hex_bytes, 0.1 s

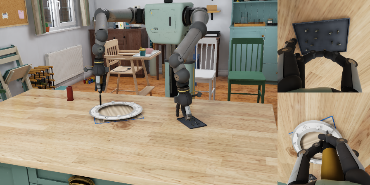R -250 495 1769, -3 99 -13, 8 13 99, 22, tips 0 -7 144, 23 -5 141, 0 33 146, -23 -7 141. L 225 594 1497, 10 99 3, 19 1 -98, 0, tips 0 9 129, 23 -78 145, 0 -5 130, -23 -77 145. Base. Camera 622, -1 28 96, 100 4 0

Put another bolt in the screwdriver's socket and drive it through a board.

81C7CF80A7917D8802F23800800800800800800800800800800800800800800800800800800FFA8007F57F3800800800800800800800800800800800800
